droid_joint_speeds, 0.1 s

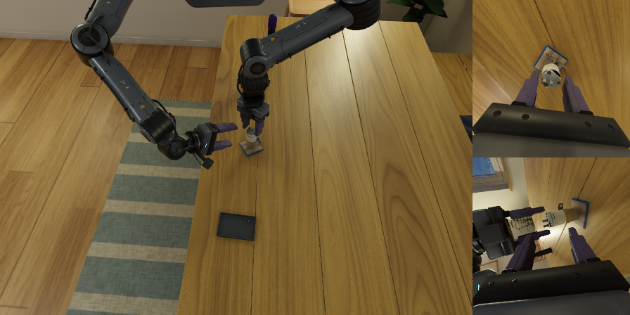R joints 70 28 -102 71 -40 56 -68, 449 -10 114, -44 82 -36, 23 -28 -93, 60. L joints 93 18 -113 104 -68 -3 132, 415 68 106, 0 2 -100, 69 73 2, 44. Torso joints 737. Base. Camera 1112 -28 918, -58 3 -81, 6 100 0

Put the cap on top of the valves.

[0.00, 0.00, 0.00, 0.00, 0.00, 0.00, 0.00, 0.36, 0.10, 0.04, 0.09, 0.09, -0.10, 0.09, 0.05, 0.53, 0.000, 0.000, 0.000, 0.00]
